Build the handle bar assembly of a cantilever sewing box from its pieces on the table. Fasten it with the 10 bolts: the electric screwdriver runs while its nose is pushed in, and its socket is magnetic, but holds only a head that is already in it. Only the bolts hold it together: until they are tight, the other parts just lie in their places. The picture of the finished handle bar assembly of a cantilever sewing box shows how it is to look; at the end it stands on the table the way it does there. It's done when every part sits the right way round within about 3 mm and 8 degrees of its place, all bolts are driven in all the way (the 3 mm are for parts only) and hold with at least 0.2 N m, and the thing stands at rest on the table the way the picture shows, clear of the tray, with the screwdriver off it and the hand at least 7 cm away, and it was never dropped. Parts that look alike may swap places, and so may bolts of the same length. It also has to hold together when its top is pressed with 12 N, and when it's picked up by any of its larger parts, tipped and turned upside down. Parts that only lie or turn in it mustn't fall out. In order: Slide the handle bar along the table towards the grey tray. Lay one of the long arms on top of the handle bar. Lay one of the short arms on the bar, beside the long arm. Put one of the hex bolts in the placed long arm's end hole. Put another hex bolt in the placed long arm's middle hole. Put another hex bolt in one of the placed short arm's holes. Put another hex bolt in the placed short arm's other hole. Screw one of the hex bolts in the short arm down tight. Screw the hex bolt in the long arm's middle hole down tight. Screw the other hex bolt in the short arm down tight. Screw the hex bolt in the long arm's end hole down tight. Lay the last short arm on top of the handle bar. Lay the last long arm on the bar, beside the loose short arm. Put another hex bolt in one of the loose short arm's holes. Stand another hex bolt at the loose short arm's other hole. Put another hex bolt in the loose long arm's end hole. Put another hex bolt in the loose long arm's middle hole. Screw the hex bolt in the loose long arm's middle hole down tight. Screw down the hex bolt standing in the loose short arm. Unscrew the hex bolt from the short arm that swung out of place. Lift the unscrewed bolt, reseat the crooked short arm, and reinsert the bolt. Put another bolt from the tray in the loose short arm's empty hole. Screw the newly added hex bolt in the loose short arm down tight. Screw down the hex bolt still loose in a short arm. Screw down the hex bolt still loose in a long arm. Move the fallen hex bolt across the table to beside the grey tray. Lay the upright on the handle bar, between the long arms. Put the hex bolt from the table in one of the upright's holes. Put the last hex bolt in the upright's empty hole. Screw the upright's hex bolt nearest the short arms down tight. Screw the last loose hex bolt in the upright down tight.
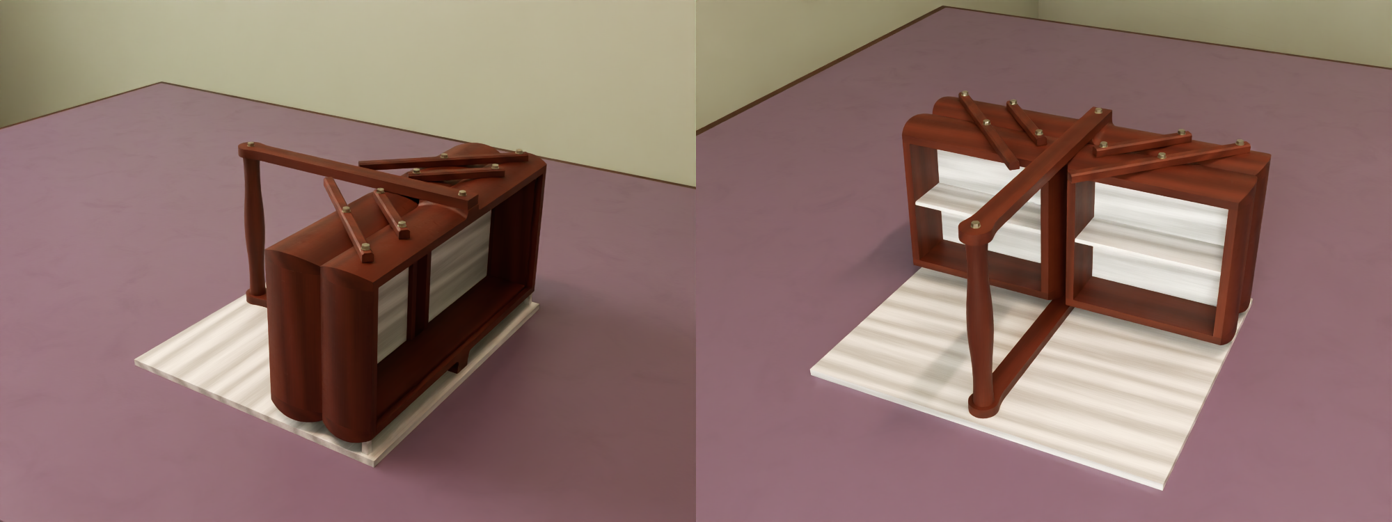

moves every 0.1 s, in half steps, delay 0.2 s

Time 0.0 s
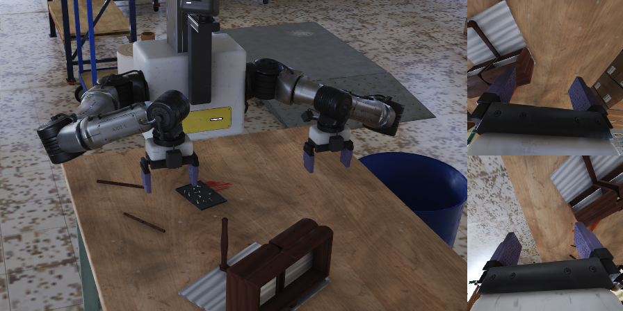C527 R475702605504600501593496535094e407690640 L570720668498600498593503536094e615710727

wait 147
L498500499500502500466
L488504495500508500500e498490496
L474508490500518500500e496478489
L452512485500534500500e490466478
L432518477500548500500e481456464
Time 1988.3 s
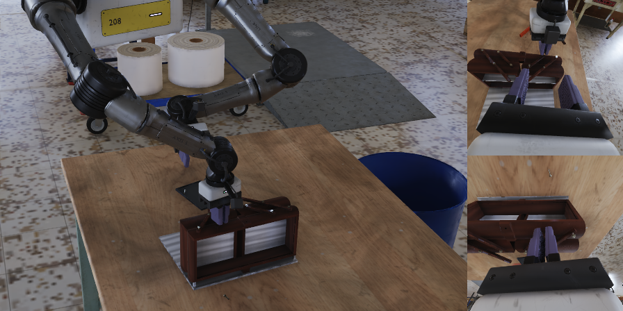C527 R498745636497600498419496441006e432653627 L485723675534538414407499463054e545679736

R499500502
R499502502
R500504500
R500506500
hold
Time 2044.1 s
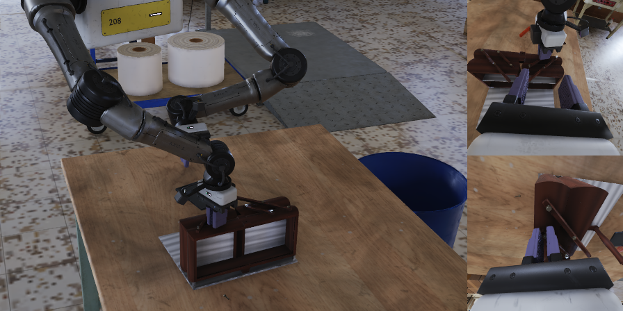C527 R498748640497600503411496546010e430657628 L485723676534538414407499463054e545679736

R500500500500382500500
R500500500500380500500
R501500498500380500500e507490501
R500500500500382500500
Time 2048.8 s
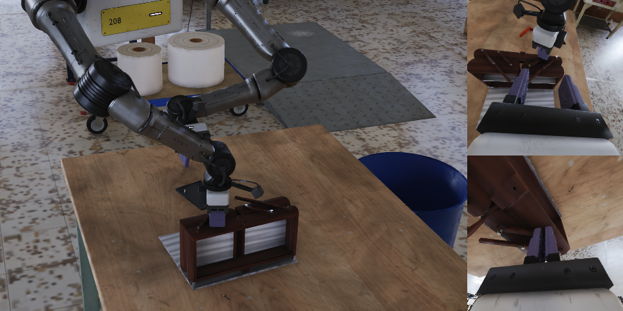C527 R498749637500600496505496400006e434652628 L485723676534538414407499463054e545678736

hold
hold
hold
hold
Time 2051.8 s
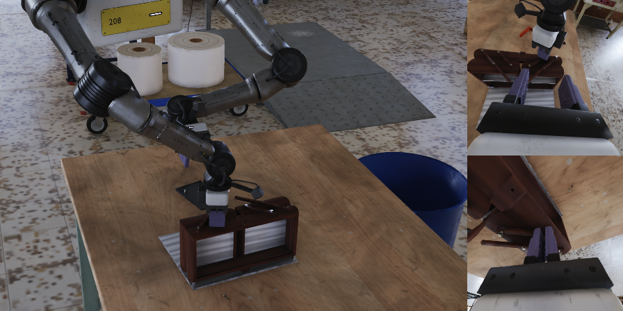C527 R497749637499600496486496401006e433653628 L485723675534538414407499463054e545678736

R499500502500618500500
R499500502500620500500e494506500
R499500502500620500500
R500500503500618500500
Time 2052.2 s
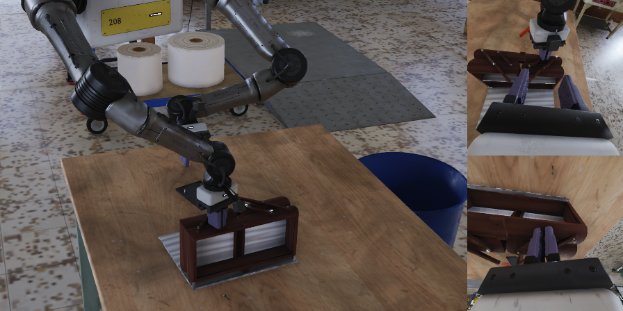C527 R497749638496600499409496458006e432654628 L485723675534538414407499463054e545679736

R500500503501618498500e493510499
R500500503501620498500
R500500503503620500500
R502500504502618501500e495512503
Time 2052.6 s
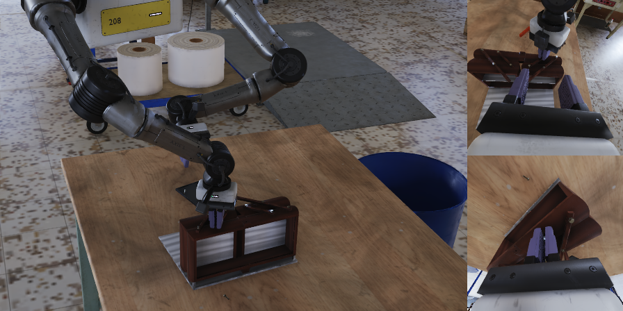C527 R497749640497600502406496535006e430656628 L485723675534538414407499463054e545679736

R503500503500620500500
R503500503500620500500
R503500503501620498500e492514503
R504500501500618497500
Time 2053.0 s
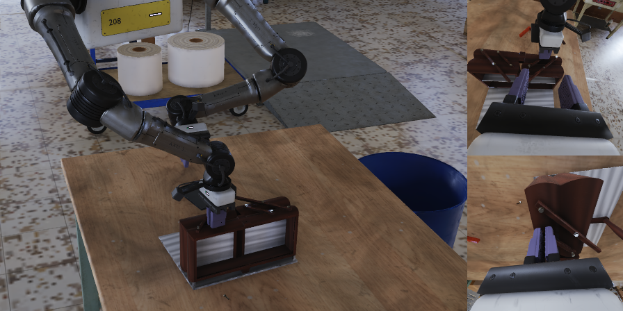C527 R499749640499600504480496598006e429660629 L485723675534538414407499463054e545679736

R504502501500618497500
R504502501501620498500e492516503
R503500500501620498500
R503500500498620499500
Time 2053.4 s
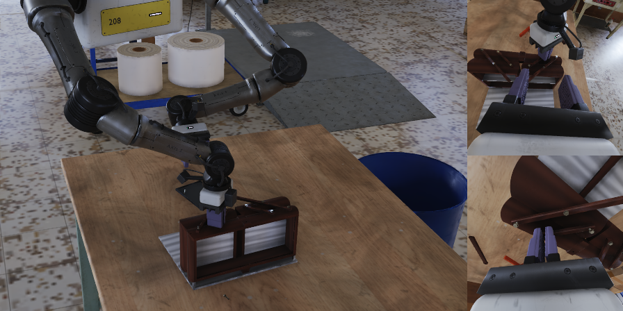C527 R500749639503600503564496577006e427663629 L485723676534538414407499463054e545679736

R503500500498618499500e491518508
R503500500500618500500
R501500498500620500500
R501500498498620499500e491518508
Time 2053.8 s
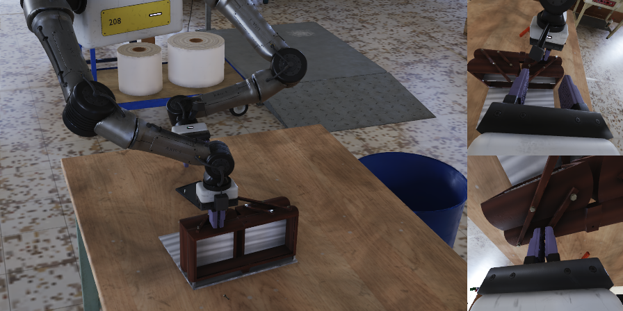C527 R500749638504600500599496510006e425667631 L485723675534538414407499463054e545679736

R501500498498620499500
R501502498500618500500
R501500498500588500514e492516506
R498500499498500499504
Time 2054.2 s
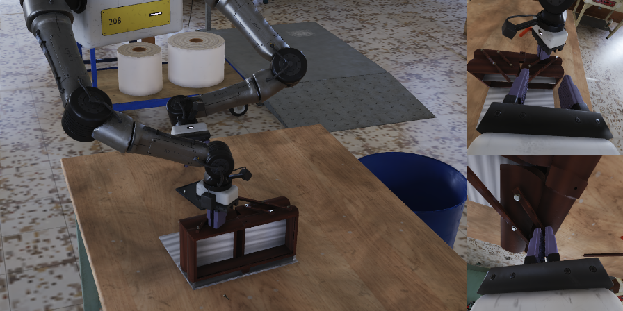C527 R499749637502600497563496423006e423672633 L485723676534538414407499463054e545678736

R498498499498420499500e505480488
R500498500500386500500
R502498501502380501500
R499500502500380500500e511478488
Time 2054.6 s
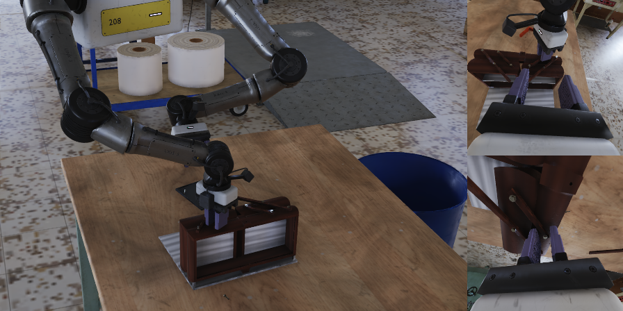C527 R500748637504600498595496468010e423669632 L485723675534538414407499463054e545678736

R498500499500380500500
R500498497500380500500
R502498501500380500500e511480494
R500500503500380500500
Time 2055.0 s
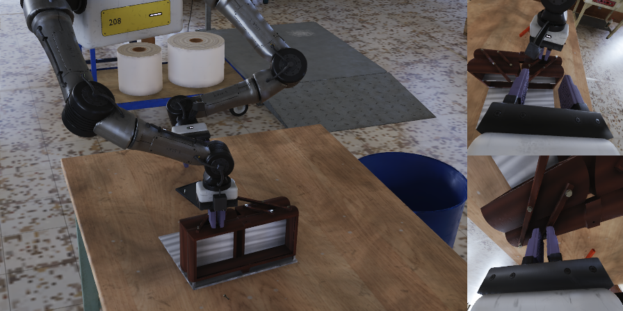C527 R500748638505600501589495545010e425665630 L485723675534538414407499463054e545679736

R500500500500382500500
R500500500500382500500e512482495
R500500500500380500500
R501498498499380502500
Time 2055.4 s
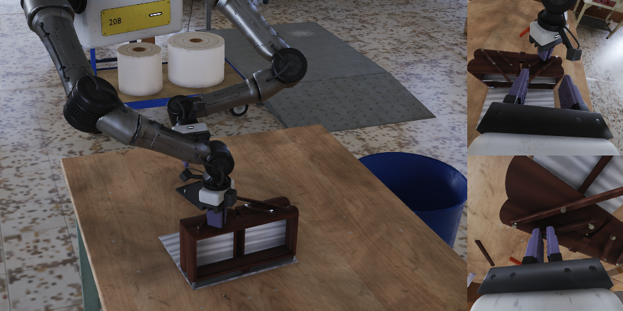C527 R500749640502600504521496598010e427661628 L485723676534538414407499463054e545679736

R499500502499380502500e513484498
R502500501500380500500
R500500500500382500500
R500500500500382500500e510486498
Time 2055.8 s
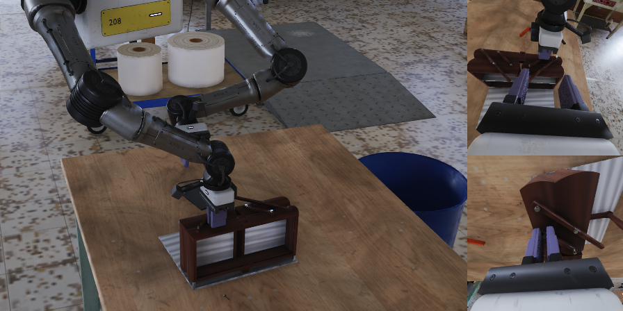C527 R498748640498600504436496577010e430658628 L485723676534538414407499463054e545679736

R500500500500380500500
R501500498500380500500
R499500502500380500500e510488501
R499500502500380500500
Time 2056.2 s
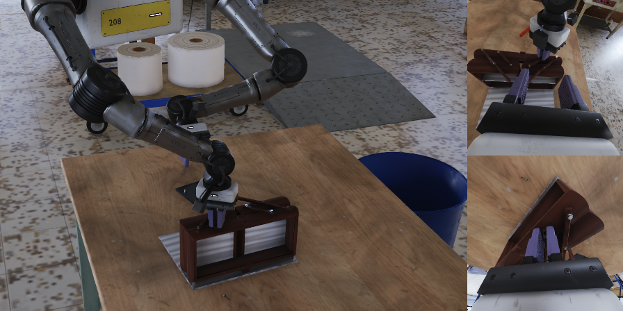C527 R497749639496600500401496487010e431655628 L485723675534538414407499463054e546679736

R501500498500382500500
R500502500500382500500e508492499
R500500500500380500490
R501500498500380500500
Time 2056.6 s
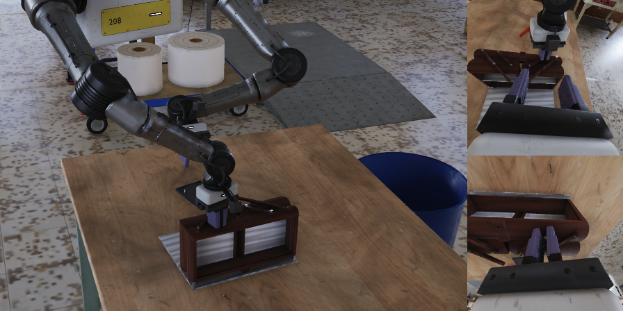C527 R497749638498600497448496415010e433653628 L485723676534538414407499463054e545679736

R500500497500396500500e507492501
R500500500500440500500
hold
hold
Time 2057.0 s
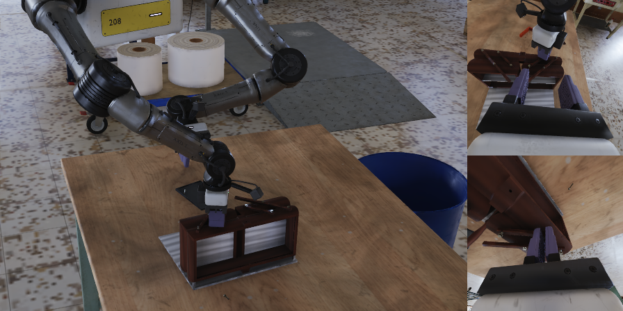C527 R498749637500600496506496400006e434652628 L485723675534538414407499463054e545679736

hold
hold
hold
hold
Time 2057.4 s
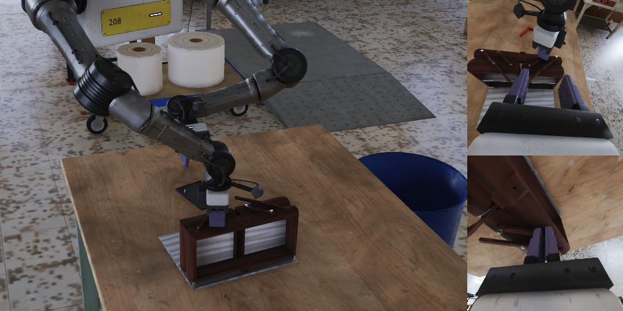C527 R498749637500600496505496400006e434652628 L485723675534538414407499463054e545679736

hold
hold
hold
R500500500500506500500
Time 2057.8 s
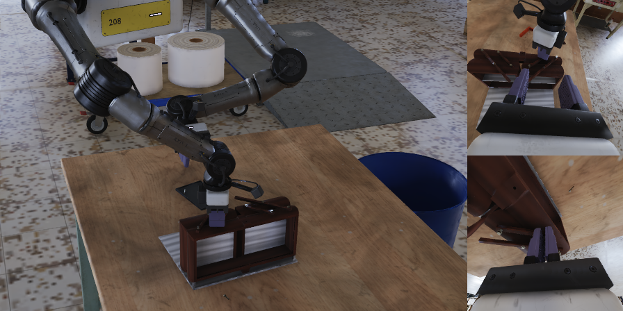C527 R498749637500600496505496400006e434652628 L485723675534538414407499463054e545679736

R500500500500544500500
R499502502500590500500
R499502502500614500500e494506500
R499502502500618500500
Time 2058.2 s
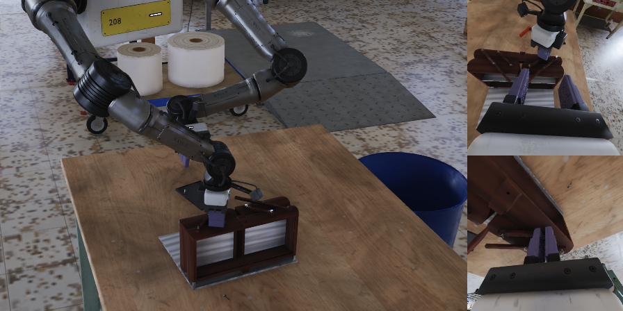C527 R497749637498600496461496408006e433653628 L485723675534538414407499463054e545679736

R499502502500620500500
R499500502500620500500e493508499
R499500502501620498500
R499500502500618500500
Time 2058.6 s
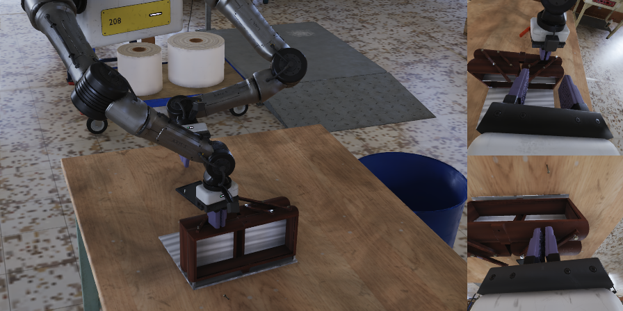C527 R497749638496600499407496462006e432654628 L485723675534538414407499463054e545679736

R500500503502620501500e496510502
R502502501502620501500
R502502501501618498500
R502502501501618498500e492512501
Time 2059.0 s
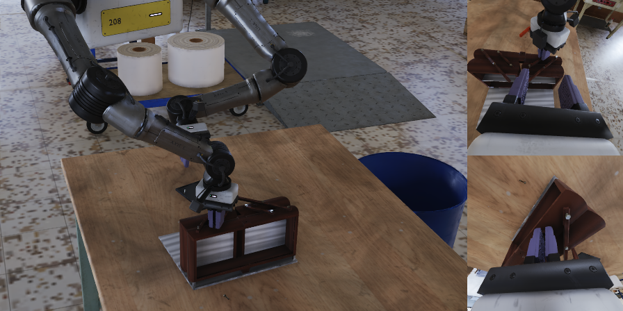C527 R497749640497600503419496558006e431657628 L485723675534538414407499463054e545679736

R502500501500620500500
R502500501500620500500
R502500501500620497500e490514505
R503502500501618498500
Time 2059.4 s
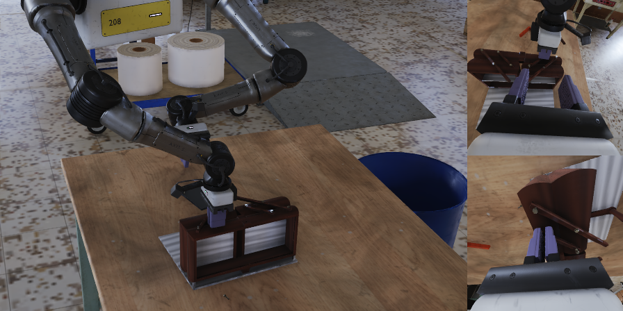C527 R499749640500600504484496599006e429660628 L485723675534538414407499463054e546679736

R503502500500618500500
R503500500500620500500e493518502
R503500500498620499500
R503500500498618499500
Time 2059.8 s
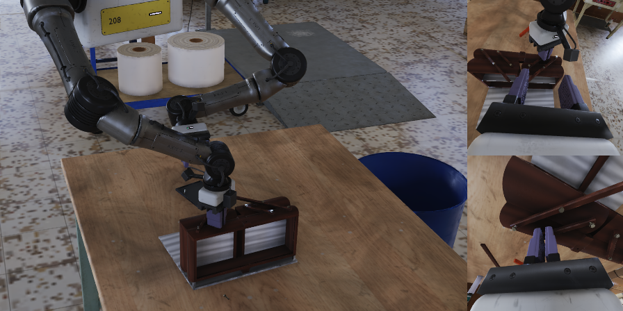C527 R500749639503600503567496574006e427663629 L485723676534538414407499463054e545679736

R503500500500620497500e489516506
R503500500500620497500
R501500498500618500500
R501502498500620500500e491520508
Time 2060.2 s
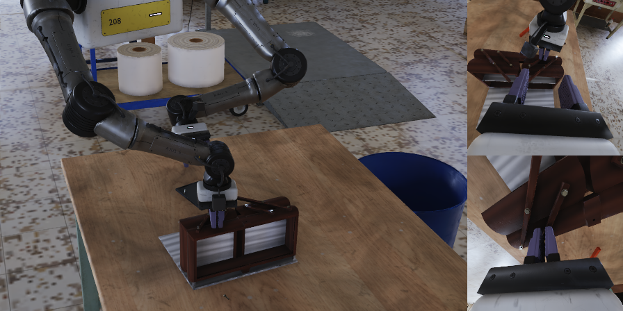C527 R500749637504600499600496494006e425667631 L485723675534538414407499463054e545678736

R501502498500620500500
R500502500498608499514
R500500500498528499504
R500500500500438500500e505484491
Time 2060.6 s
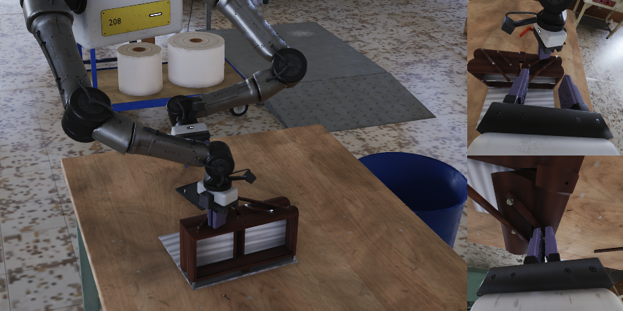C527 R499749636502600496558496419006e422672633 L485723676534538414407499463054e545679736

R500498500500392500500
R500496500500380500500
R500498500500380500500e509476489
R500500500500380500500
